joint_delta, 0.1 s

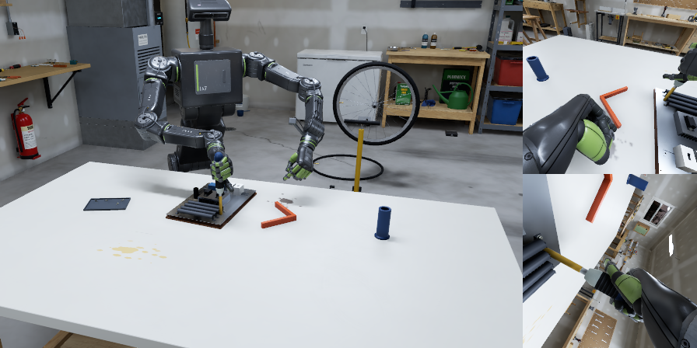R joints 54 22 -65 73 -19 -57 0, 708 -213 918, 60 -75 -27, 77 63 -5, 0, tips 65 96 78, 21 30 71, 5 29 61, -11 28 56, -27 37 70. L joints 74 30 -95 58 119 -31 13, 638 96 858, -17 -62 -77, -98 15 10, 0, tips 21 -44 80, 17 -47 124, 6 -44 74, -10 -40 66, -22 -38 60. Torso joints 424. Base. Camera 2032 -613 1476, -85 37 -36, 40 92 0

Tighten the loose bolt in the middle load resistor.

R497498497495489501507501t499499502i500500497m500502498r500501497l500500497 L500499500498501499499500t500500500i500500500m500500501r500500500l500500500 B500500500
